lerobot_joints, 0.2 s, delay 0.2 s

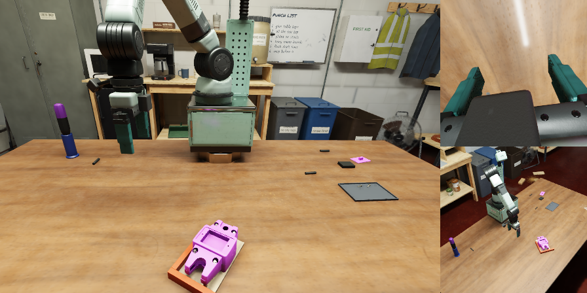R joints 59 33 36 119 -31 38 -88, 361 -235 974, 1 1 -100, 100 -8 1, 94. Camera 877 -56 1187, -91 6 -41, 5 100 3
{"j1.pos": 58.8, "j2.pos": 32.5, "j3.pos": 36.2, "j4.pos": 118.7, "j5.pos": -30.7, "j6.pos": 37.9, "j7.pos": -87.6, "grip.pos": 100}

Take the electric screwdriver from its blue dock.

{"j1.pos": 69.1, "j2.pos": 27.9, "j3.pos": 32.8, "j4.pos": 119.7, "j5.pos": -23.3, "j6.pos": 38.6, "j7.pos": -79.6, "grip.pos": 100}
